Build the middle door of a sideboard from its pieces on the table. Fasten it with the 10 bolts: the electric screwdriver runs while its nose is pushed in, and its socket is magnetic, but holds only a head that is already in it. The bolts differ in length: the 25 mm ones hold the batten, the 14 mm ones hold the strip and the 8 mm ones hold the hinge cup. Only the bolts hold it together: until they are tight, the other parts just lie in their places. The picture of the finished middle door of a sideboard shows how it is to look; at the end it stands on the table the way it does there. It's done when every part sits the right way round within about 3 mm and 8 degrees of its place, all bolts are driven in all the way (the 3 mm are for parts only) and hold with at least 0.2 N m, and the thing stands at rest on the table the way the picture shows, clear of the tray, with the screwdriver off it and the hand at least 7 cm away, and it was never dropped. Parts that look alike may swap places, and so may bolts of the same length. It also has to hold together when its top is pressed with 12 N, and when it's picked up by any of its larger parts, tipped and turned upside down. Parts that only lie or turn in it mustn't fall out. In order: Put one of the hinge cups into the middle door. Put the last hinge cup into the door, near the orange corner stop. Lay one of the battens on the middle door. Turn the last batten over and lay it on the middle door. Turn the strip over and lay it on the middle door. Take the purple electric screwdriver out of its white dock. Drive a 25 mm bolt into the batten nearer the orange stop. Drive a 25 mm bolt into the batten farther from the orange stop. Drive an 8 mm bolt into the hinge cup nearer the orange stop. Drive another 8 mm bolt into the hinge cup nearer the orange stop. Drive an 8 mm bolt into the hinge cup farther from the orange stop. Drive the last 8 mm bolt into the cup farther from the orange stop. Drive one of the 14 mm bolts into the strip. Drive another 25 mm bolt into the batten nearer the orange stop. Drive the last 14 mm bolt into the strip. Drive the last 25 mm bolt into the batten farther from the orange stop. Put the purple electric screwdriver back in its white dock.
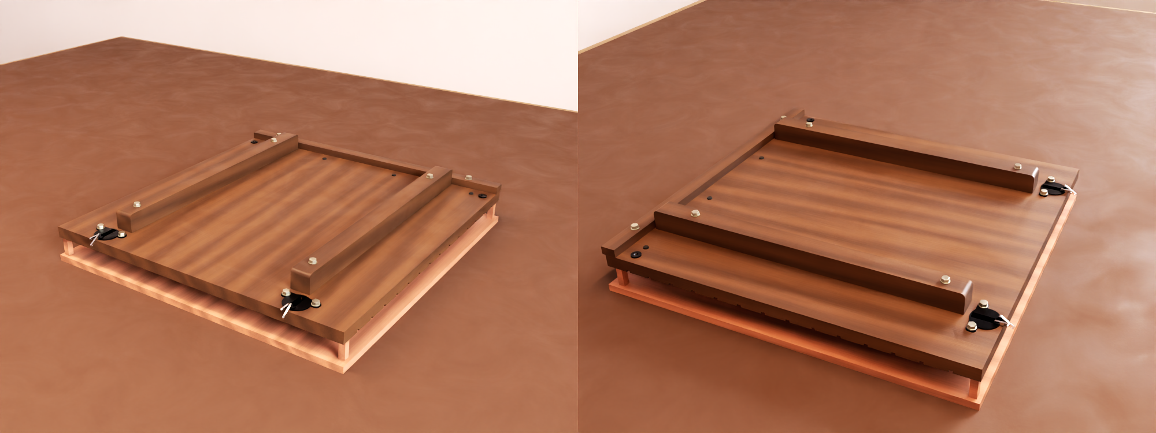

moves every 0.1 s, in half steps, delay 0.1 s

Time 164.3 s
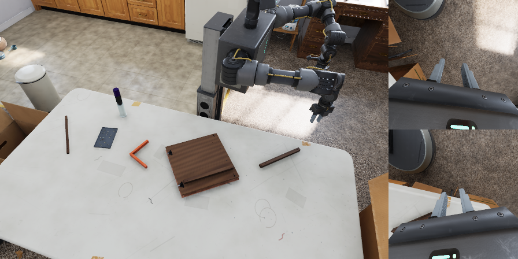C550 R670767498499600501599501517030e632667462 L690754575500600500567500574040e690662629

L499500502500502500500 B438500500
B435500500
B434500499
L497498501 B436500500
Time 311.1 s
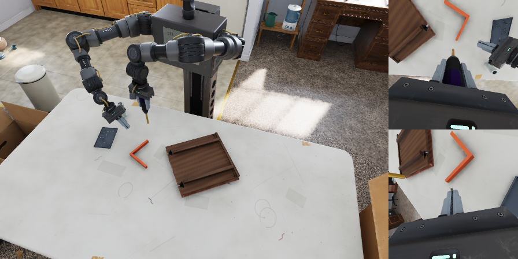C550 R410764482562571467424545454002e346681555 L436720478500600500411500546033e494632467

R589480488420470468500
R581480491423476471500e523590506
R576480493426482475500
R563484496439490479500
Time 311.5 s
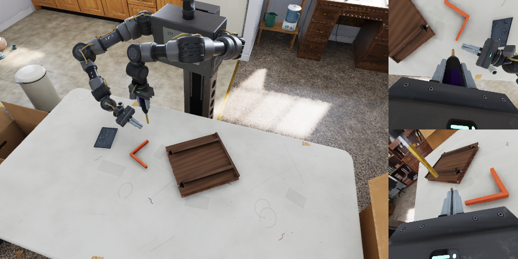C550 R428760479584532456448523418002e348699559 L436720478500600500411500546033e494632467

R543490498457496484500
R524494500476498491500
hold
hold
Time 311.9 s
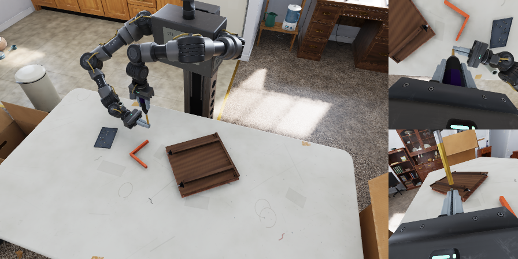C550 R438757479589507454454501411002e353711558 L436720478500600500411500546033e494632467

hold
hold
hold
hold
R502500501
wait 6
L501498503
L503500503
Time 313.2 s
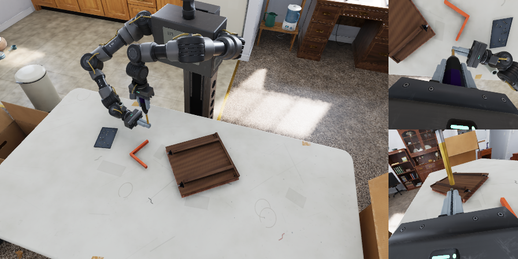C550 R438757479589506454454500411002e354712558 L436720478501600500411500546033e494632467

L505504502
R500498500 L507506503
L505508502
L502510501
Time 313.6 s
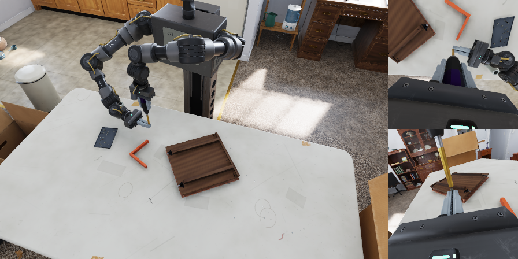C550 R438757479589506454454500411002e354711558 L437721479501600500411500546033e494633466

L502510501
L500510500
L502510501
L502510501
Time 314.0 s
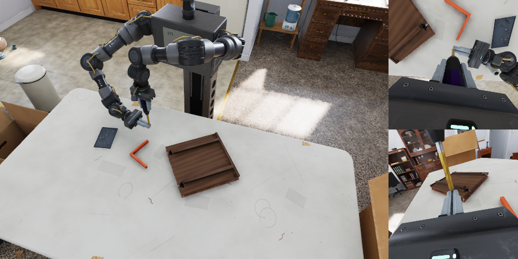C550 R438758479589507454454500411002e354711558 L437723479500600500411500546033e494634466

L502510501
R502494501499500497506 L500510500
R500494500498500499490
R500494500 L500508500
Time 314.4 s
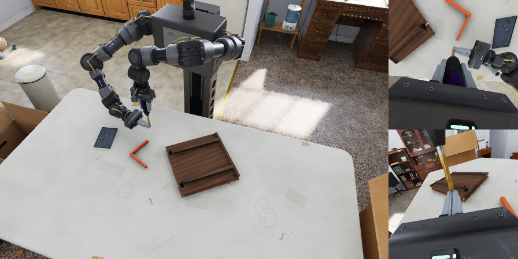C550 R438758479588507454454501411000e354711558 L437725479501600500411501546033e494635466

L502506501
hold
hold
L501502503
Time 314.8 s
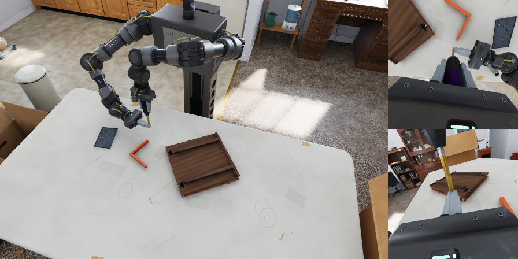C550 R438758479588507454454500411000e354711558 L437725479500600500411500546033e494635465

R502496501499498497500 L499500502
L500496500
L502494501
L502494501
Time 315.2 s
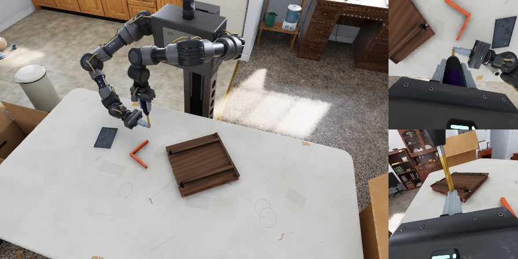C550 R438757479589506455454500411000e354712558 L437724479501600500411501546033e494635466

hold
R499500502
hold
hold
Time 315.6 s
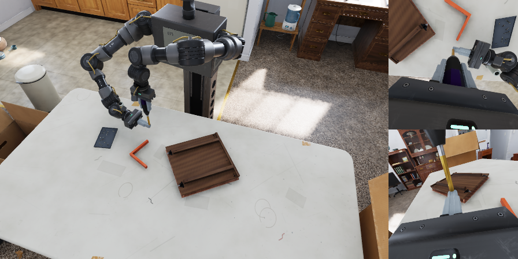C550 R438757479589506455454500411000e354711558 L437724479500600500411500546033e494634466

hold
hold
hold
hold
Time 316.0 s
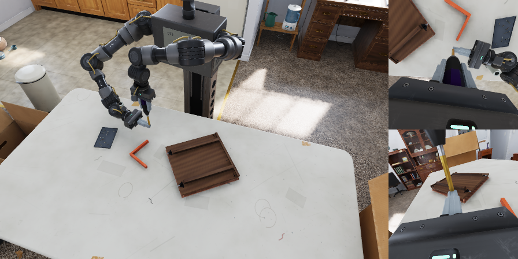C550 R438757479589506455454500411000e354711558 L437724479500600500411500546033e494635466

hold
hold
hold
hold
hold
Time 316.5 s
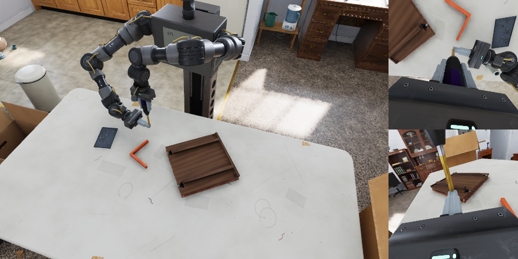C550 R438757479589506455454500411000e354712558 L437724479501600500411500546033e494635466

hold
hold
hold
hold
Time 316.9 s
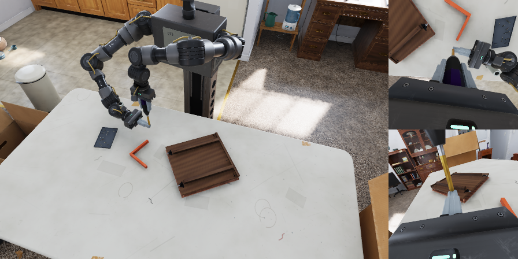C550 R438757479589506455454500411000e354712558 L437724479500600500411500546033e494635466

hold
hold
hold
hold
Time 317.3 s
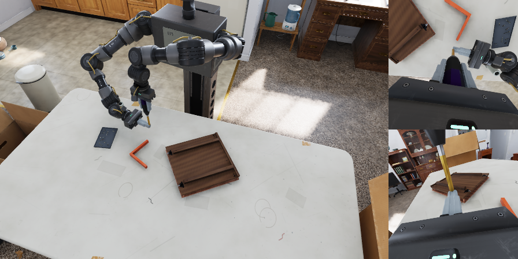C550 R438757479589506454454500411000e354711558 L437724479500600500411500546033e494635466

hold
hold
hold
hold
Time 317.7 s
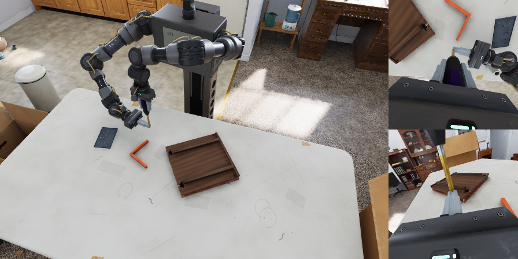C550 R438757479589506455454500411000e354712558 L437724479500600500411500546033e494635466

hold
hold
hold
hold
